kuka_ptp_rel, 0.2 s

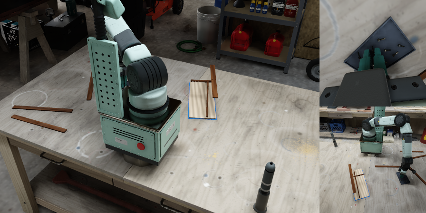R joints -59 64 -23 91 41 33 121, 379 337 31, 0 2 -100, -95 32 0, 10. Camera -927 -554 1003, 72 37 -58, 45 -89 -1

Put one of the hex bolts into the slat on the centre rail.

PTP_REL {A1 -0.29, A2 0.64, A3 -0.28, A4 -1.21, A5 -0.08, A6 0.62, A7 0.83}
GRIP(9.9)
